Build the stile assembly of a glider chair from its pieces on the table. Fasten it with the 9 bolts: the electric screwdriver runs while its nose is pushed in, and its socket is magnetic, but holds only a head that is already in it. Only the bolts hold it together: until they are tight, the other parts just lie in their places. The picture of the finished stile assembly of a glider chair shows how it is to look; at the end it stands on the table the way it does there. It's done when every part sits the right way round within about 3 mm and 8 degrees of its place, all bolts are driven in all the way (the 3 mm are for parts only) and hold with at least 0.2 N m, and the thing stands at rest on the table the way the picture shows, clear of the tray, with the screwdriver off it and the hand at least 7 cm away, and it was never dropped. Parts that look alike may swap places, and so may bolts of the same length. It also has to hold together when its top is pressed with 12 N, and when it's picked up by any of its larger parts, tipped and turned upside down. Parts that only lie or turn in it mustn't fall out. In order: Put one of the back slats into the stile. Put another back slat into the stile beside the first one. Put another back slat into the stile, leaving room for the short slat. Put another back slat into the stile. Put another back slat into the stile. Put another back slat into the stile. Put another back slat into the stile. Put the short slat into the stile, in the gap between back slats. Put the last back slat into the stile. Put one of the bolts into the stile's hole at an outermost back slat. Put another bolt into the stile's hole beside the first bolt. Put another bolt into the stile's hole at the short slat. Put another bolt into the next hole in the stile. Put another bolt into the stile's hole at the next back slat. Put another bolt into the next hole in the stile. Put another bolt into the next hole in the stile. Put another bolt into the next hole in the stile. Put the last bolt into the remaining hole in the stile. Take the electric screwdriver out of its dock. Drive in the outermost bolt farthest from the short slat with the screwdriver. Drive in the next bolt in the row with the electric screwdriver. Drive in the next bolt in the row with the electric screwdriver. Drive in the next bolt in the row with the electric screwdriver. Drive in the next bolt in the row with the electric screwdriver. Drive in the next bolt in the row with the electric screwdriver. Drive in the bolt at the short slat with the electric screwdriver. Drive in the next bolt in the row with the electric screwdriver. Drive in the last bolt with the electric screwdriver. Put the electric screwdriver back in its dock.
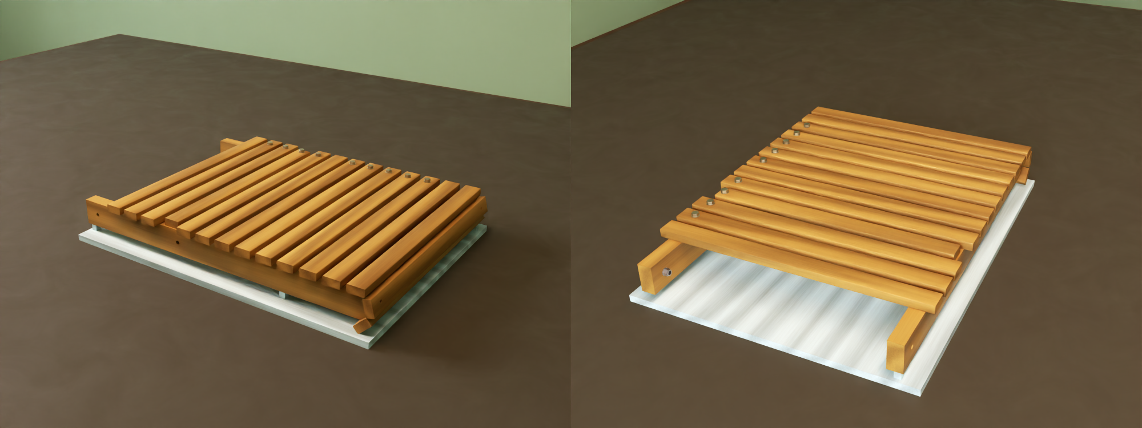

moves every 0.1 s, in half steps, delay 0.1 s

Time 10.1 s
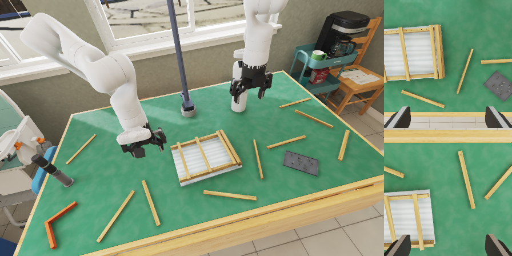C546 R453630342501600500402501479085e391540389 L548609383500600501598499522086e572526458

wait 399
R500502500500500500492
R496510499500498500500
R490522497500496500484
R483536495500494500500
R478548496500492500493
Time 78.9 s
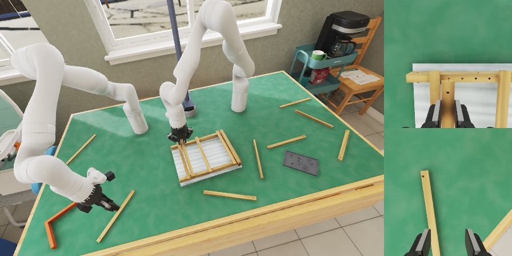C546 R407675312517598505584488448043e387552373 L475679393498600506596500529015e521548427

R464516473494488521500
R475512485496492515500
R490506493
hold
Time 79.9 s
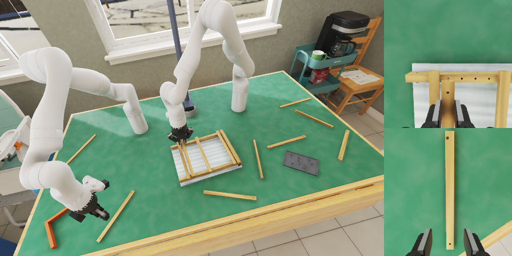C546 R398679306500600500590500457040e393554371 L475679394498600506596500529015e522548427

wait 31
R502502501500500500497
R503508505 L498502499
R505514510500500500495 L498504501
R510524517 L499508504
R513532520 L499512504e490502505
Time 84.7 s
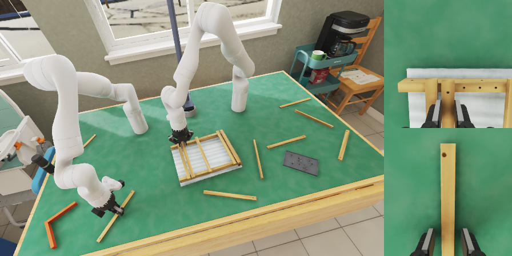C546 R404697315500600500590500457033e396558366 L474685395499600505596500529015e518550426

hold
hold
hold
hold
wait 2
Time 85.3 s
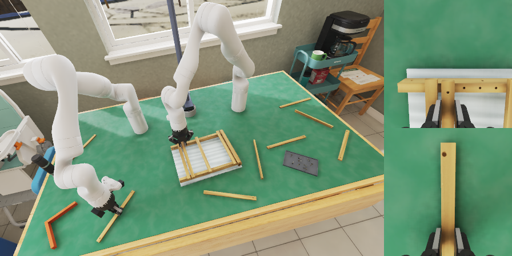C546 R403697315500600500590500457014e396558366 L474685395498600505596500529015e518550426

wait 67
L500500500500500500514
L500500500500500500505
hold
hold
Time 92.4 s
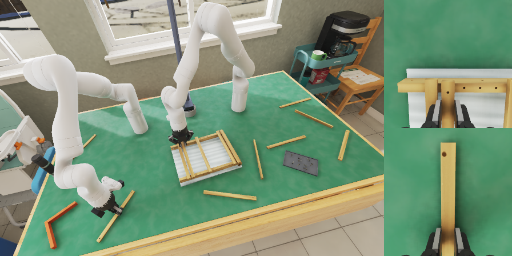C546 R403697315500600500590500457014e396558366 L474685395498600505596500529017e518550426

R500498500
R500492500 L500494500
R502484499 L500486500499498502500
R504472501 L503476497499494504500
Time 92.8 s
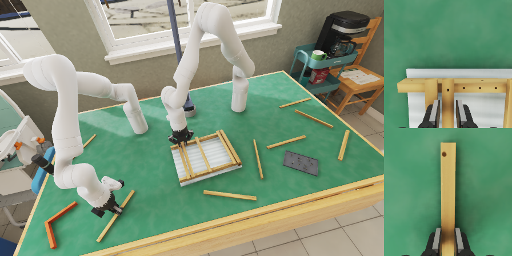C546 R403697315500600501590500457014e396557367 L475685395499600506596500529020e519550426

R509464505502496499500 L510470495498490508503
R520458512504488493500 L515462492494480513500
R530454519506480485500 L519454491493472519505
R544450527506470479500 L526450491492462527500
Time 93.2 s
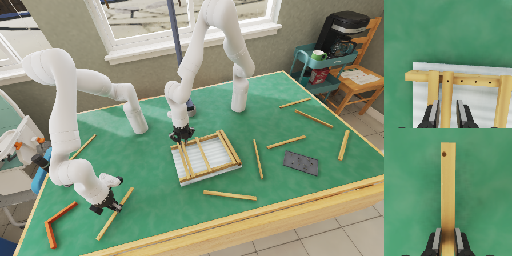C546 R406690316502600502592499461014e395554370 L476679394493600503593506537024e525545429

R556454537508464473500e443492519 L530448488495454534500
R567462544507458467500 L532450488496452536500
R569468549508456463500 L531452486498454537503
R566472546506458464500 L529456487500458535500
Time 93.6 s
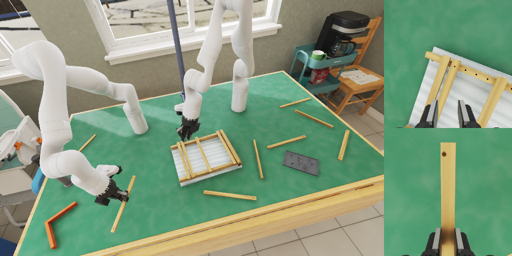C546 R417680323518598509597483485014e385551375 L482669392472596493574526562025e541535437

R557476539503464468500 L527462487501464532500
R551478533502468470500 L522466490502468530500
R549482533500472471500 L520470489504472528500
R546482530499474475500 L519470491504476528500e578502497
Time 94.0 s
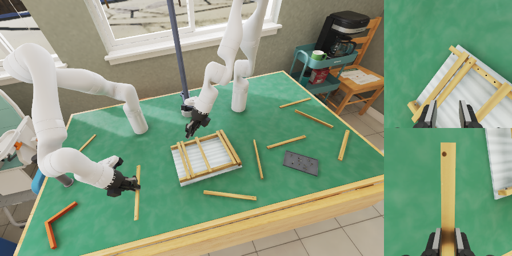C546 R429675332536591518592462511014e375554375 L487660390454587483546540579028e558531441

R544482527499476475500 L519474491505478526504
R544482527499478475500 L519474493505476526503
R542482529497478474500 L517474490507478527500
R542482527494478476500 L515474492507480527500
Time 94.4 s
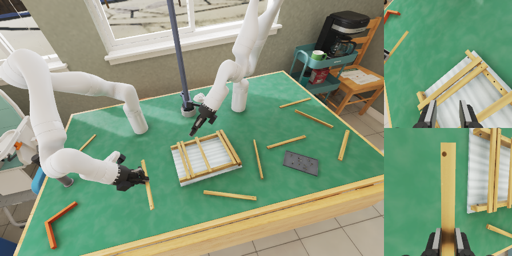C546 R439671338548584525580446527014e369557374 L492655388443578476524544587033e574532441

R542482527494480476500 L516474488509480527500
R542482527494480476500 L515474492509482527500
R547480532494478471500 L518470488510480532500e674606444
R554476538491476464500 L522462490512476539500e686636447
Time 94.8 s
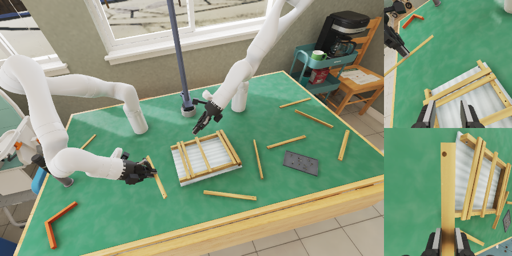C546 R448667343558576529564435541014e364561373 L495650386433569471503541591031e598540435

R559472542489474459500 L526454482514474546503
R566468546484472454500 L526448482517474551500
R575462551481470449500 L533446480520474554504
R578460554480472446500 L535442481523476559500
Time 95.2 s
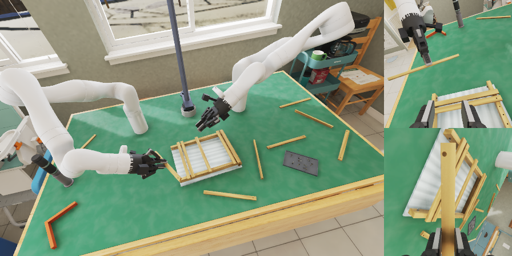C546 R460661352571561536535426557014e355571369 L501641384422551464476528593034e633568428

R577462551479476444500e452614463 L537442479526478562500
R577462551475480441500 L537444481527482560500
R581462552473482440500 L534448485525486557500
R581462552473486442500 L531456486521490550504
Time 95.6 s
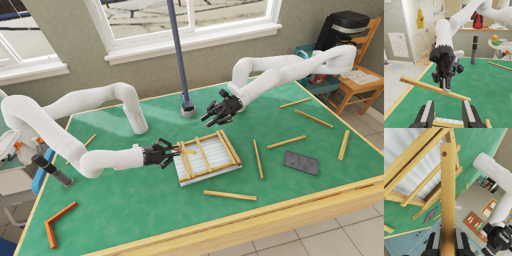C546 R477653363583537542493431573014e346593362 L508630380412523458456497590035e654607430

R577466551476490445500 L526466491517494542500
R565472543478494452500 L519474493514496531497e504610509
R552478538482496460500 L512484495509498521500
R538482526487498471500 L505492495505498512500
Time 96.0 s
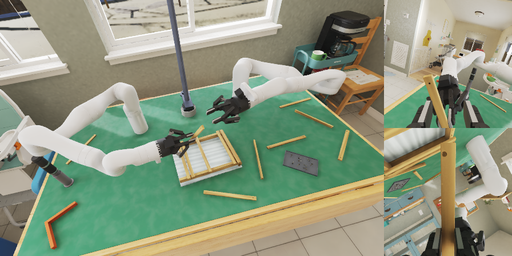C546 R492645373589511545464455582014e346621354 L514622378411503455456471585038e659635434

R527488520491498481500
R514492508495500490500 L498500499500500500500
R505498504499500496500
hold
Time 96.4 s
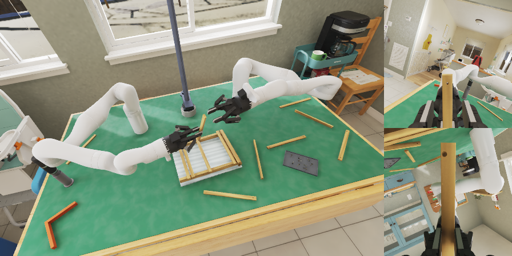C546 R499642377589501546457467584014e350634352 L514621378411499454457467584036e658641434

hold
hold
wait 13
L500500500500500500495
L498500499
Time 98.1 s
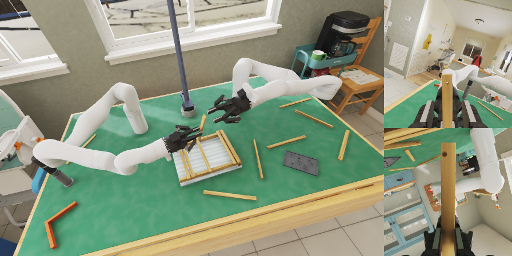C546 R499642377589500546457467584014e350634352 L514621377411499454457467584036e658640434

L495500496500500500490
L487500494
L483500493
L484500491
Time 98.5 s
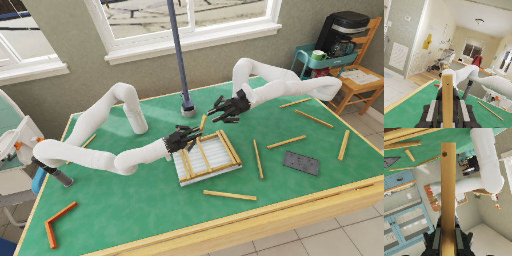C546 R499642377589500546457467584014e350634352 L513621377411499454457467584026e657641432

L484500489499500502500
L484502489
L484502491
L490500493
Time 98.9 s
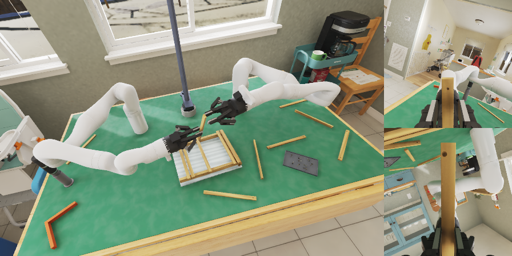C546 R499642377589500546457467584014e350634352 L509622375411498454457467584026e654645427

L490500497
hold
L498500499
hold
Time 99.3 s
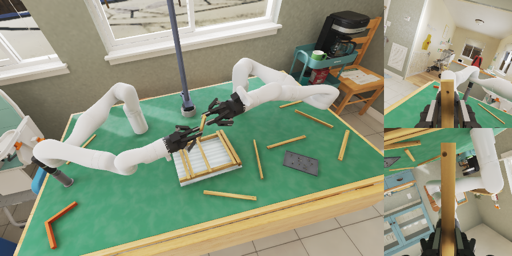C546 R499642377589500546457467584014e350634352 L507622374411498454457467584026e652646424

hold
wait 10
L500500500500500500474
hold
hold
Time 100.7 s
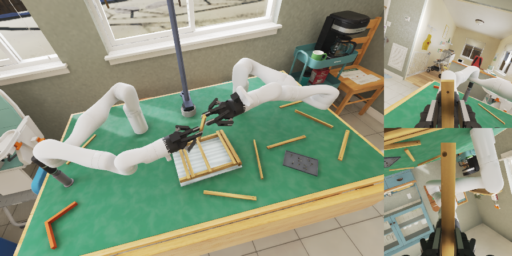C546 R499642377589500546457467584014e350635352 L507622374411498454457467584018e652646424

hold
hold
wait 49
R500500500500500500523
hold
